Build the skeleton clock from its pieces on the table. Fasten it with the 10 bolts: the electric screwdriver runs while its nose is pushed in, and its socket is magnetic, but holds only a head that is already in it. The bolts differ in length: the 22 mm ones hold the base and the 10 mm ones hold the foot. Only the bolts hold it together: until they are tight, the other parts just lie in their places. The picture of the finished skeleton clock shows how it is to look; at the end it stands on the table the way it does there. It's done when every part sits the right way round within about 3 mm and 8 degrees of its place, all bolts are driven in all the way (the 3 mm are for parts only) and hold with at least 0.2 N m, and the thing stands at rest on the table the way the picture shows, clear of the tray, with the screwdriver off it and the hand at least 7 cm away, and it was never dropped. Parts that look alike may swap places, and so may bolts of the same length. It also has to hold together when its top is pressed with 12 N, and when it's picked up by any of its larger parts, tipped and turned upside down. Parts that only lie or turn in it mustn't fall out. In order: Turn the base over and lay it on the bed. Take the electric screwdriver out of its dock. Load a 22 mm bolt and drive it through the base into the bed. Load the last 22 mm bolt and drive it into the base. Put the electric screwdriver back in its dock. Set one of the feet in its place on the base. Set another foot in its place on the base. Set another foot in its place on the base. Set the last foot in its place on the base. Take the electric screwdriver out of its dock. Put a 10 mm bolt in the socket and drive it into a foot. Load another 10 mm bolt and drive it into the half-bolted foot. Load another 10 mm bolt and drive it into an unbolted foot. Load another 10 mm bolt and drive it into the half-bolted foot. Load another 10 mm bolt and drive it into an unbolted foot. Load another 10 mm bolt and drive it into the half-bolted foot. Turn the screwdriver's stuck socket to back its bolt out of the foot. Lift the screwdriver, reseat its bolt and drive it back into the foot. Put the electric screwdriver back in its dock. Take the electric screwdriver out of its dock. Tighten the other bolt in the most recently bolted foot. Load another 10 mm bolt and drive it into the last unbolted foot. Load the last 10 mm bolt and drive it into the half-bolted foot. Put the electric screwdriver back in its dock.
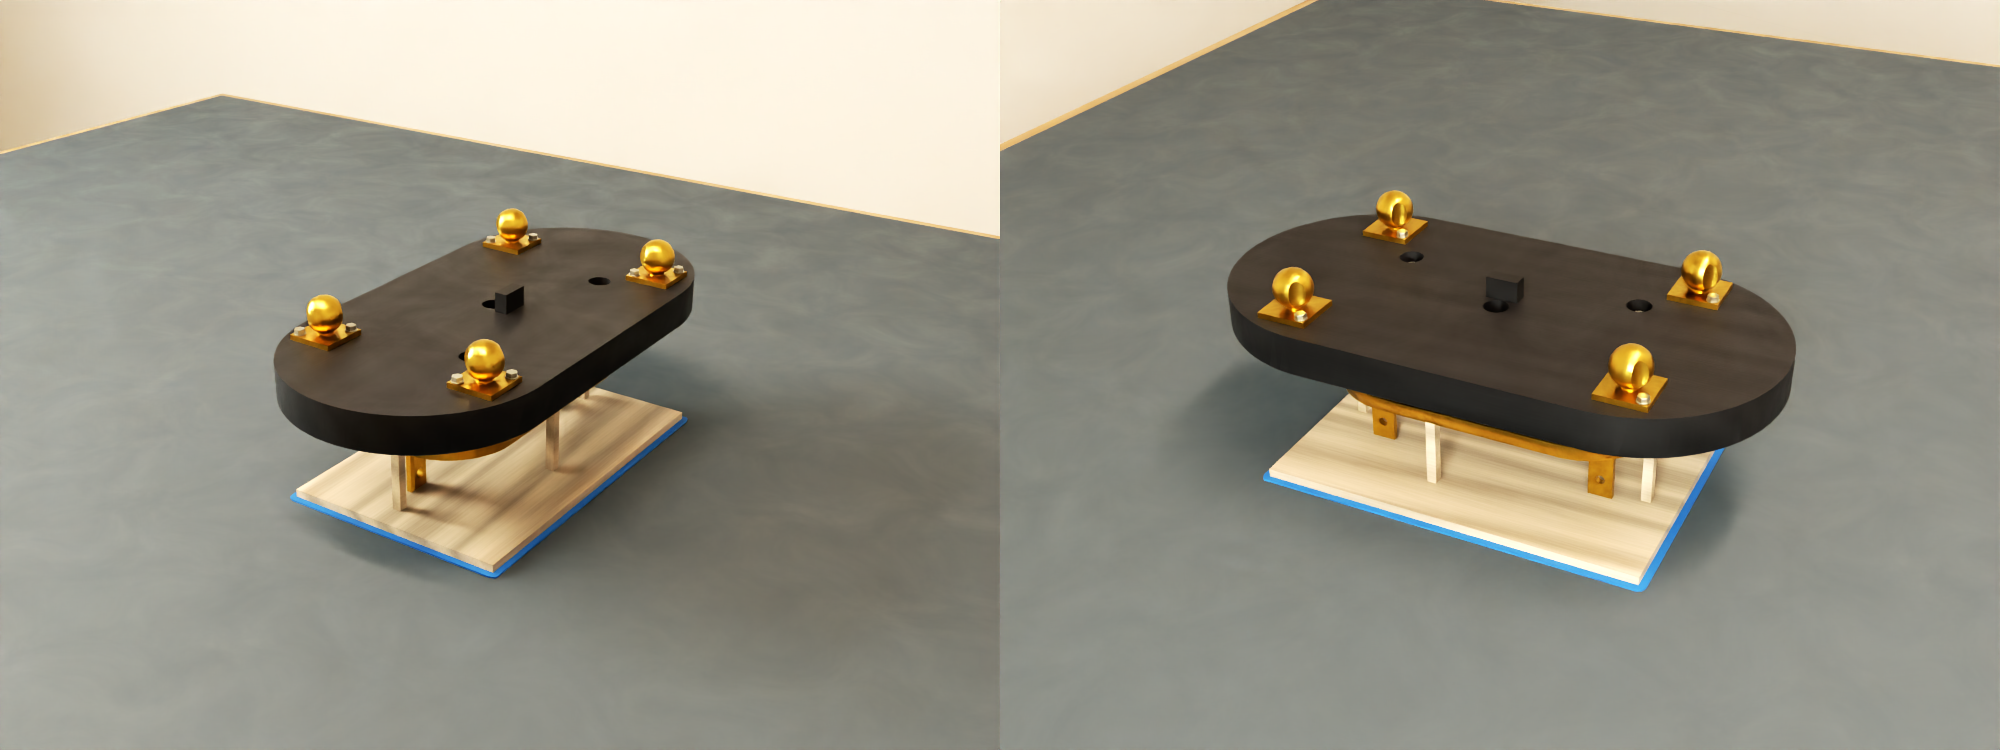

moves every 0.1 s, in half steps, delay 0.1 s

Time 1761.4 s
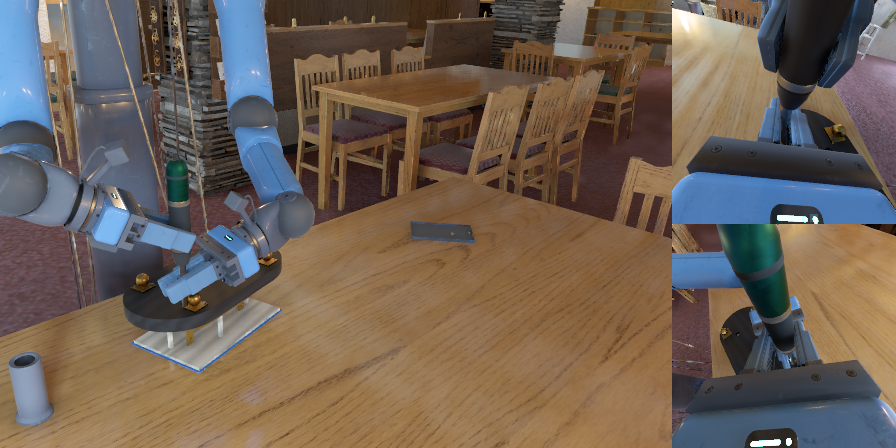C523 R450587452578546543546505411029e374569501 L442606448426530440436495577014e462567555

R501502504491500497500 L501500496496494499500
R510502502495498509500 L503500495499494506500
R510502500497498507500 L503500495
R500504498499500496500 L501502496502496498500
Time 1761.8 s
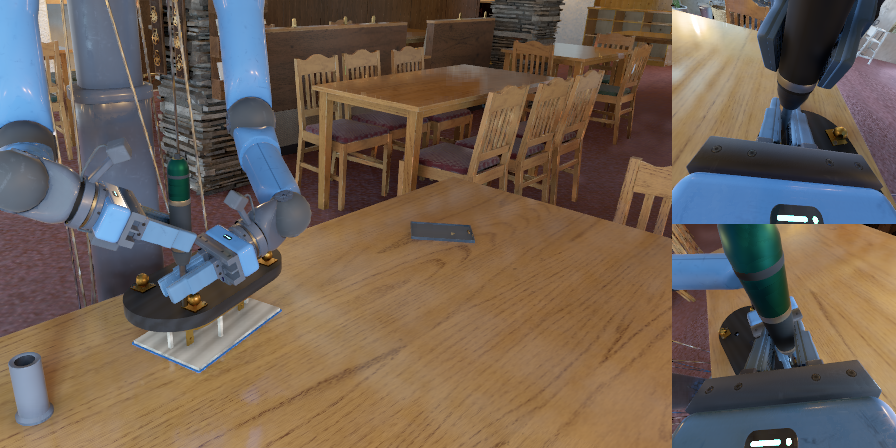C523 R451587453577548542545505411029e374570501 L442606448428528437433495574014e461568558

R494502499497500490500 L501502494499492492500
R492500503493500491500 L501500494495492495500
R503500504494500499500 L501500496498496500500
R510502502495500509500 L503498495499494506500
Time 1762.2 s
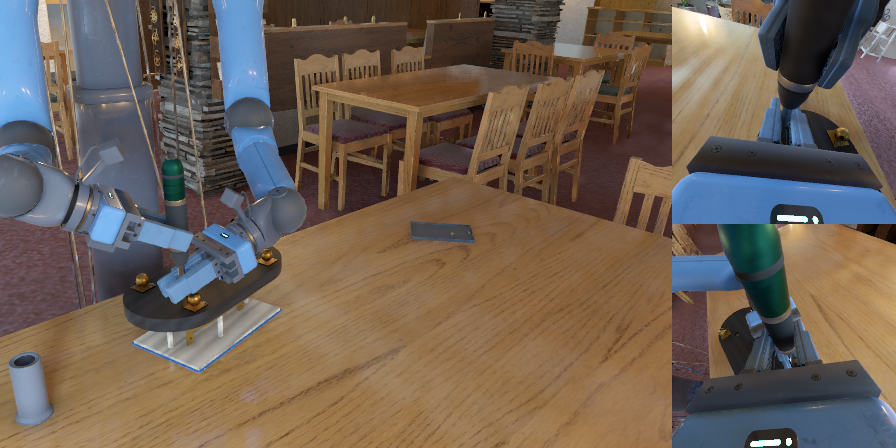C523 R449586453579545541545503411029e373570502 L442606448431531434430498572014e460569560

R508502501 L503500495499492504500
R500502498499498496500 L501500494502494498500
R494500499498500490500 L499502494501496494500
R492500501495500491500 L499500494497494496500
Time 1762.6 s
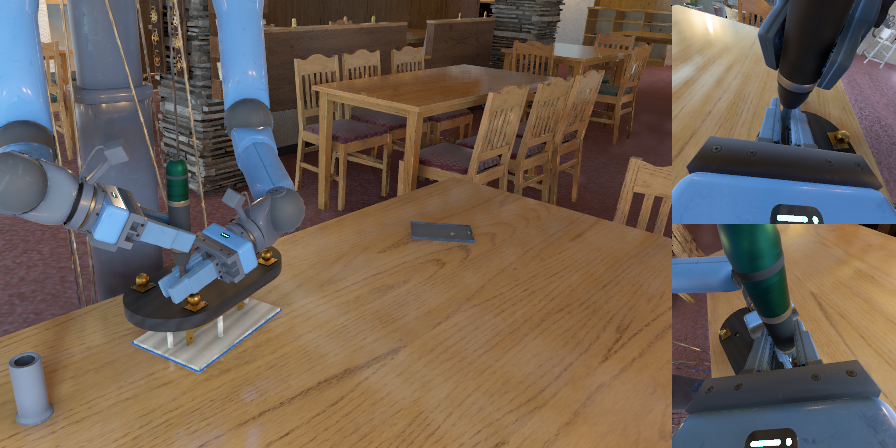C523 R450586453578546542545504411029e374570501 L443606447434531431427496568014e459569561

R500502502494498499500 L501498494496494501500
R508502501495498509500 L503498495499496506500
L503498493501494504500
R499502496498500498500 L499500494500494500500
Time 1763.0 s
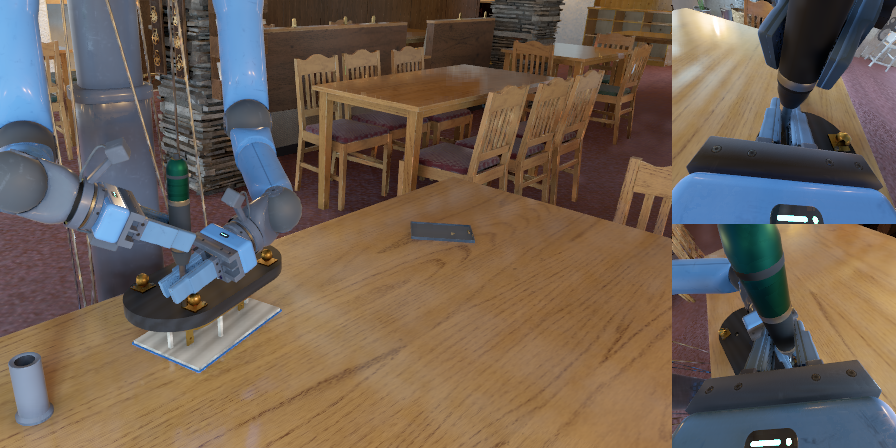C523 R450587453577548542545504411030e374570501 L443606447436529429425495566014e459570563

R494502499497500492500 L499500494499494496500
R492502503495500491500 L499500494497494494500
R501502504494500499500 L499500494498496500500
R510502502495500509500 L503498493499494506500
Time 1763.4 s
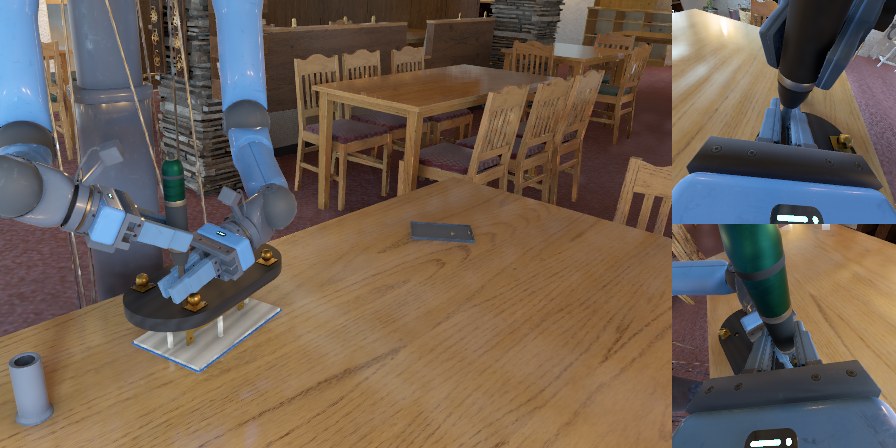C523 R449587453580545541544503410029e373570502 L443606447440530426422498562014e458571565

R508502501 L503500493501494504500
R499502496500496498500 L501500492502494500500
R494502499498498490500 L499500492499494494500
R492502503492500489500 L499500494497494494500
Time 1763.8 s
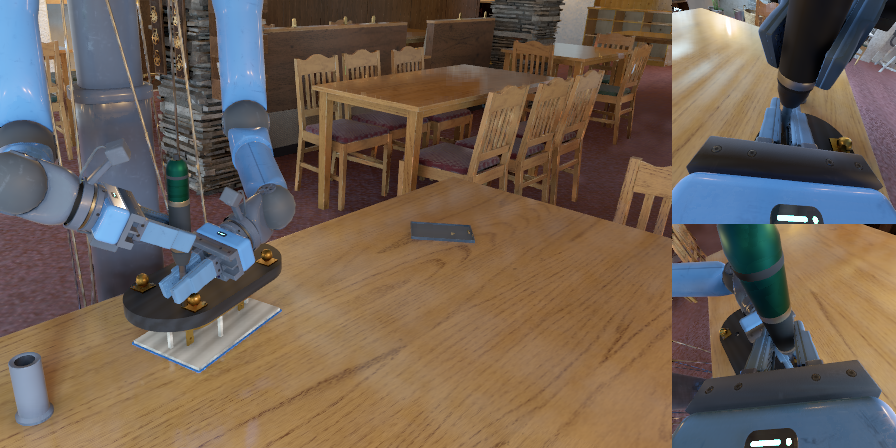C523 R450587452578546543546505411029e374569501 L443606447442530424420496559014e457571566

R501502504491502497500 L501498494498494500500
R510502502495500509500 L503498493499494506500
R508502499 L503500493501494506500
R499502496499500496500 L501500492502494500500
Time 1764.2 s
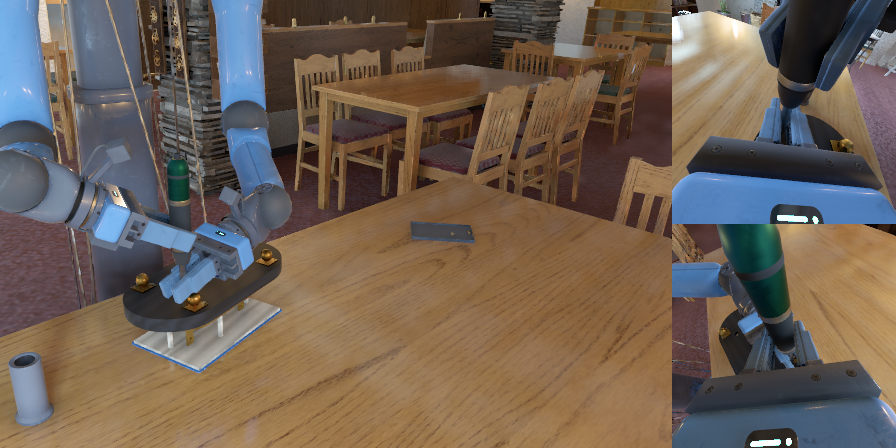C523 R450587453577548542545504411029e374570501 L444606447446529421417495556014e456571568

R492500499497500490500 L499500494501496496500
R492500503495500491500 L501500494497496494500
R501500504494500499500 L503498493496494501500
R511502504495500509500 L505498495499494506500
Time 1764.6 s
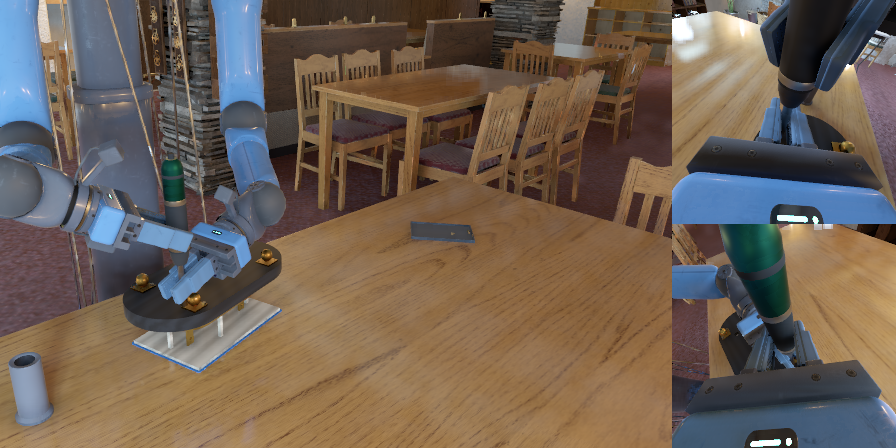C523 R449586453579545541545503411030e373570502 L444606447450530419415498552014e456572569

L505498493501496506500
R500502498499498496500 L503500491502494500500
R494502499497500490500 L501500492499494496500
R492500503492500489500 L501500492497494494500
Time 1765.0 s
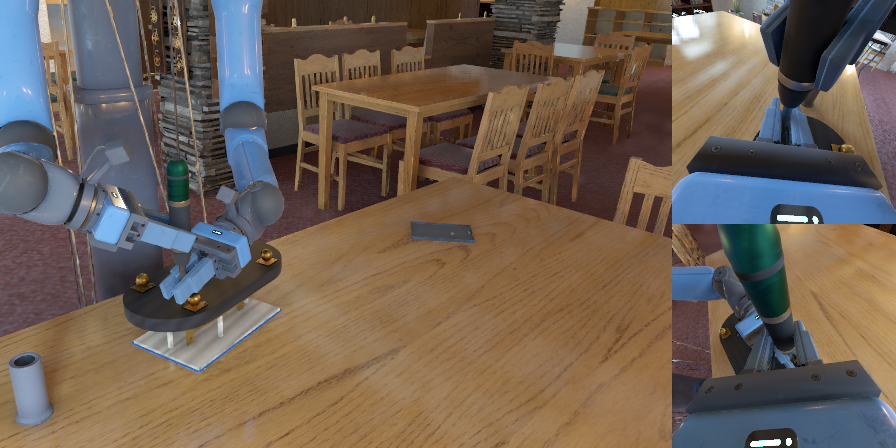C523 R450586453578546542546505411029e374569501 L444606446452530418413496549014e455572570

R501502504494500499500 L503500493498494500500
R510502502495500509500 L505500493499494508500
R508502501 L505502493501496506500
R498502498499500496500 L501502492502494498500
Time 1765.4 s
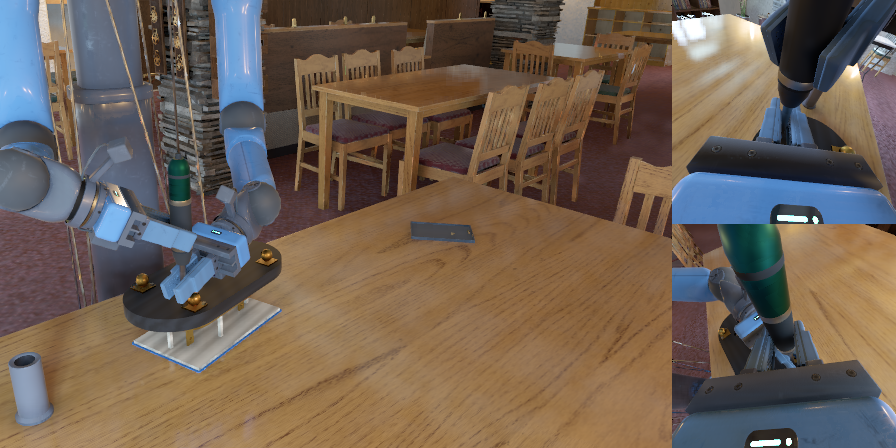C523 R451587453577549541545504411029e374570501 L445606446455529416411495546014e455572572

R493502497499498492500 L501500492501494496500
R496502501497498494500 L501500494500494498500
R500502500 L503500493
R502500500498498498500
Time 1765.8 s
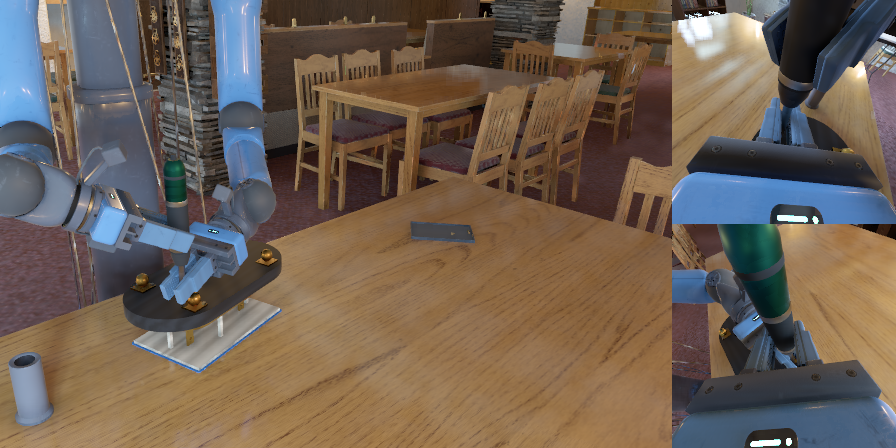C523 R450587453579546542545504411029e373570501 L444606446458531415410497543014e454573573

R502500500498498500500 L503500493500498502500
hold
R502502500498500498500 L501500494
hold
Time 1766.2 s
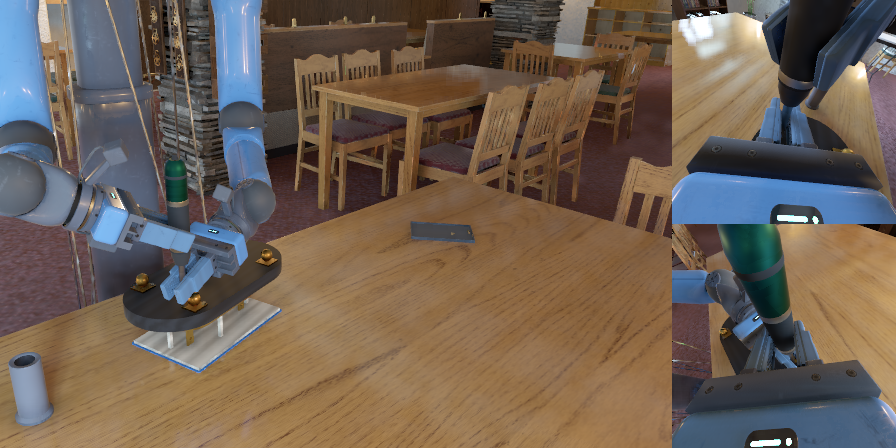C523 R450587452578546542545505411029e374569501 L445606446458531414410496543014e454573573

hold
hold
hold
hold
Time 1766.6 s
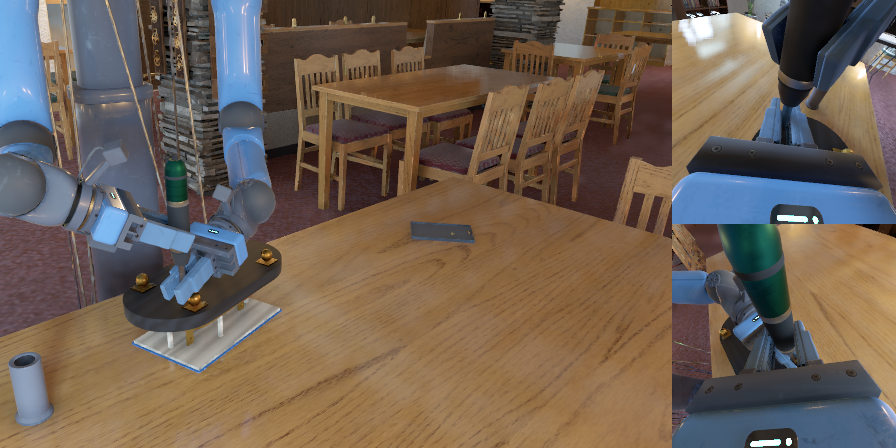C523 R450587452578546542545505411030e374569501 L445606446459531414409496542014e454573573

hold
hold
hold
hold
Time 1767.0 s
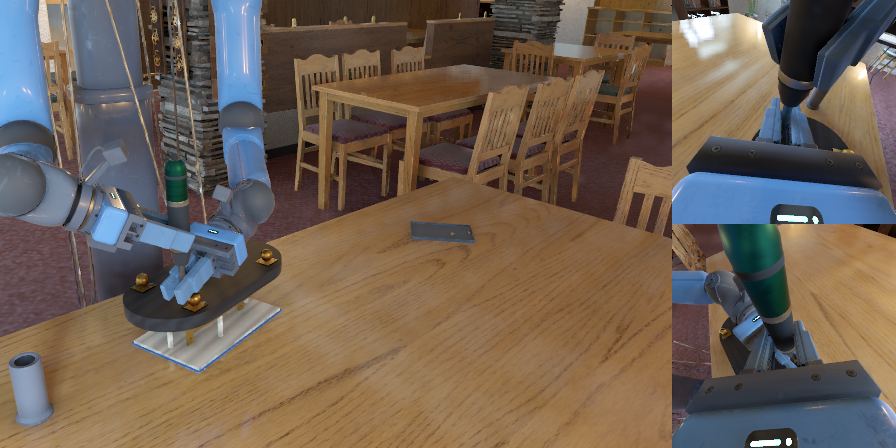C523 R450586453578546542545505411029e374569501 L445606446459531414409496542014e454573573

hold
hold
hold
hold
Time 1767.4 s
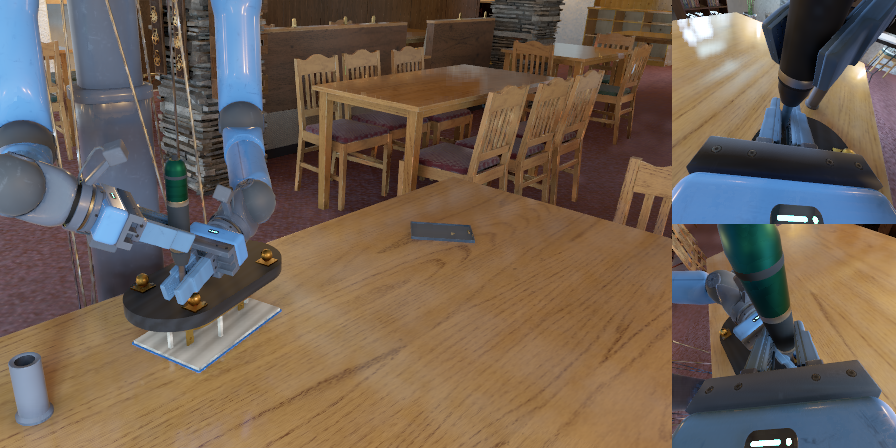C523 R450586452578546542545505411029e374569501 L445606446459531414409496542014e454573573

hold
hold
hold
hold
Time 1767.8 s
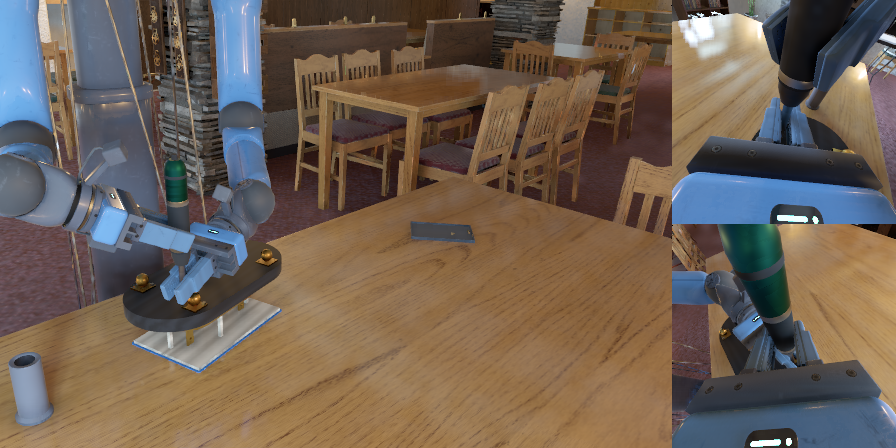C523 R450586453578546542545504411029e374569501 L445606446459530414409496541014e454573573

hold
hold
hold
hold
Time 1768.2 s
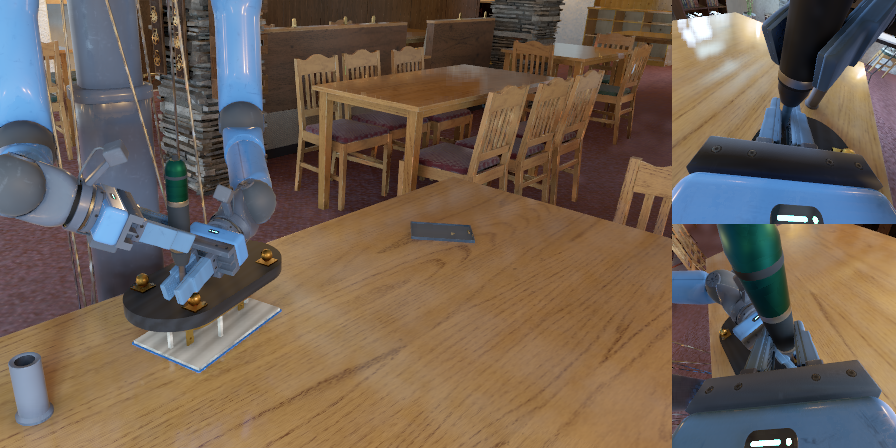C523 R450587452578546542545505411029e374569501 L445606446458531414410496543014e454573573

hold
hold
hold
hold
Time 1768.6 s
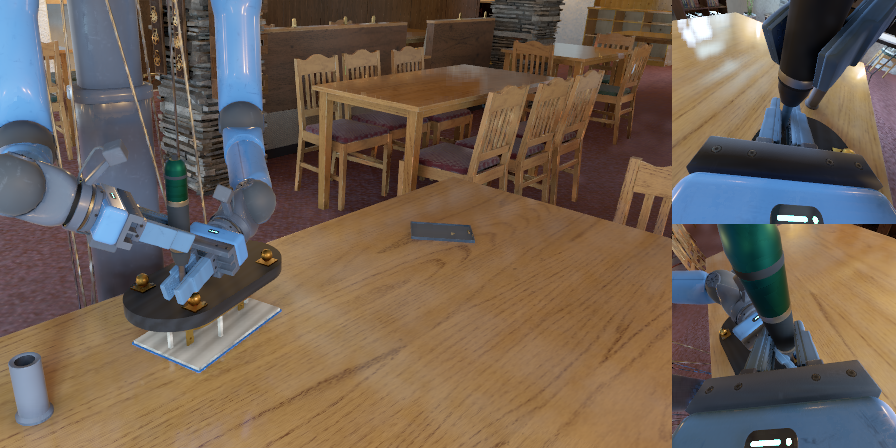C523 R450587453578546542545505411029e374569501 L445606446459530414409496542014e454573573

R502502500498500498514
R500500500498500498508
hold
hold
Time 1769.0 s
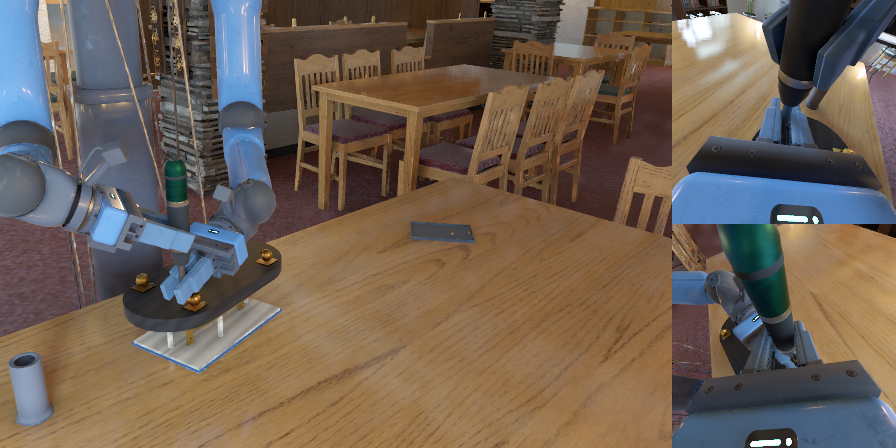C523 R450587452578546542545505411032e374569501 L445606446459531414410496542014e454573573

hold
hold
hold
hold
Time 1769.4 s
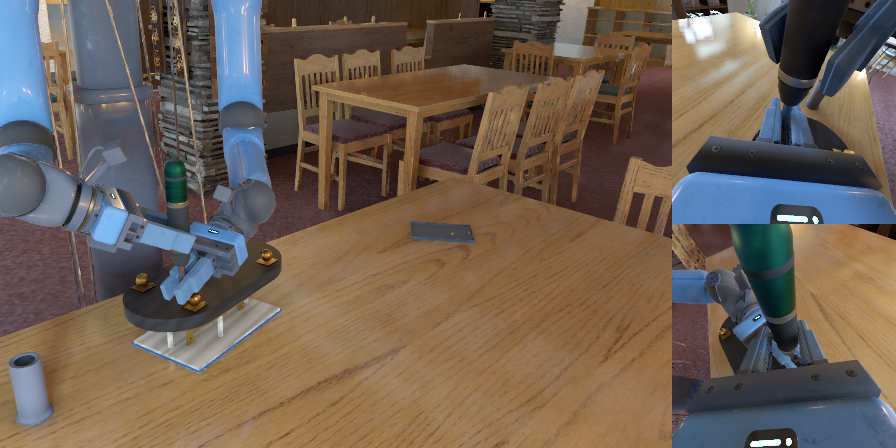C523 R450587453578546542545504411038e374570501 L445606446459531414409495542014e454573573

R502502500
hold
R502504500500500502500
R502506500
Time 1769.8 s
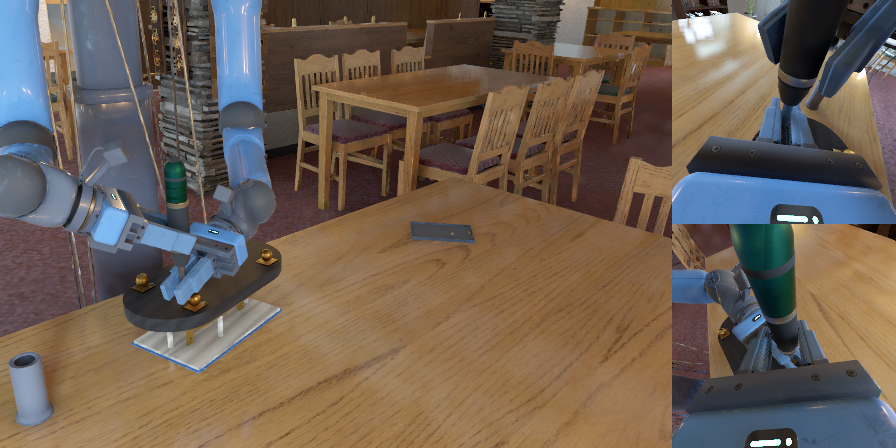C523 R450587453578546542545504411037e374570501 L445606446458530414409495542014e454573573

R500506498
hold
hold
hold
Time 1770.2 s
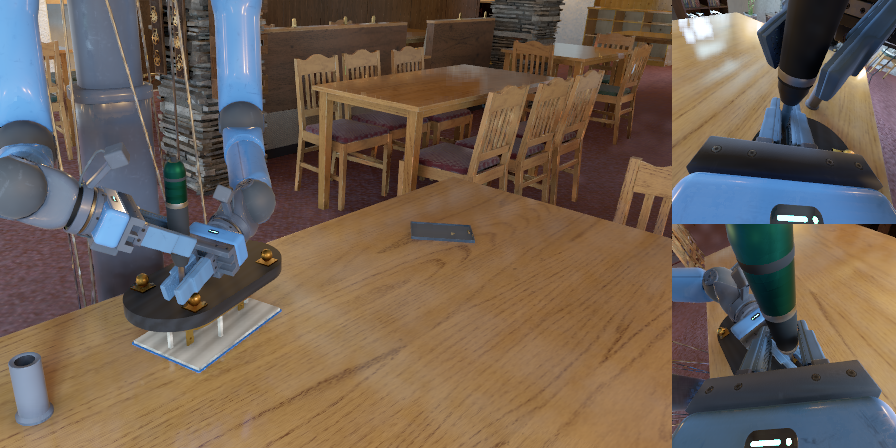C523 R450588452578546542545504411038e374569501 L445606446459531414409495542014e454573573

R500500500500500500462
hold
hold
hold
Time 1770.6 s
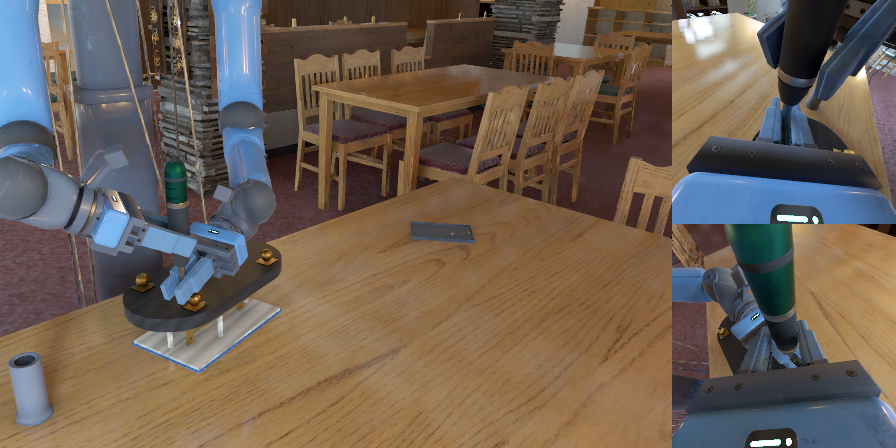C523 R450588452578547542545504411031e374570501 L445606446459530414409496542014e454573573

hold
hold
hold
hold
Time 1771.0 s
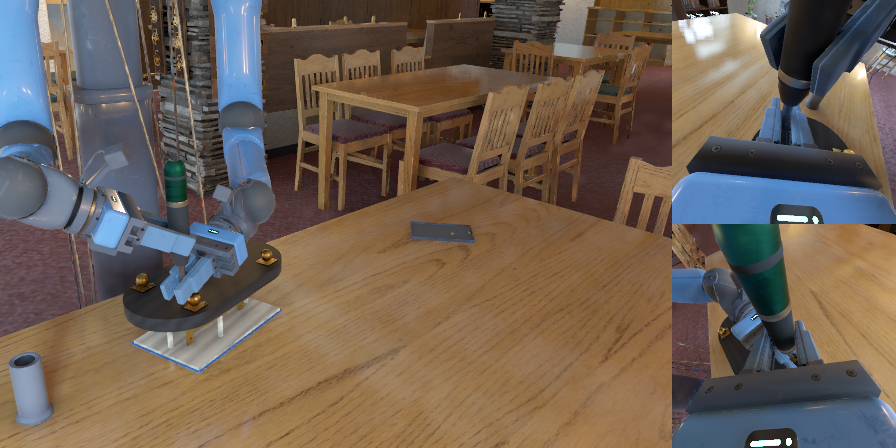C523 R450588452578547542545505411030e374569501 L445606446459530414409496542014e454573573

hold
hold
hold
hold
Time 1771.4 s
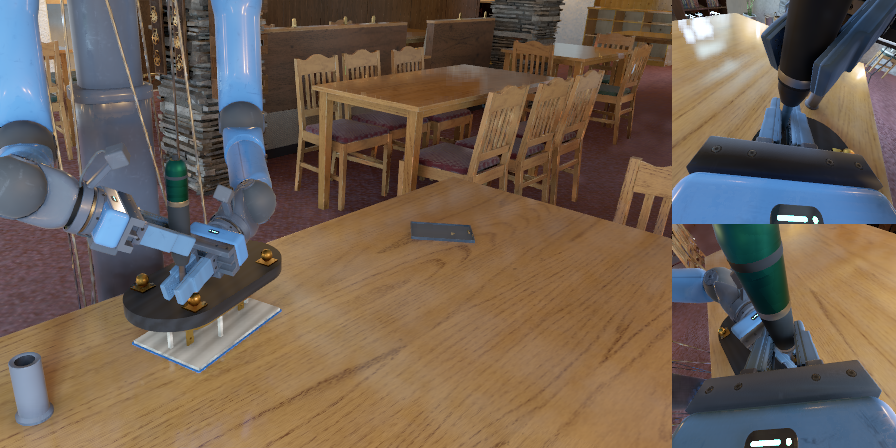C523 R450588452578547542545505411030e374569501 L445606446458530414410496543014e454573573

R502498500
hold
hold
hold
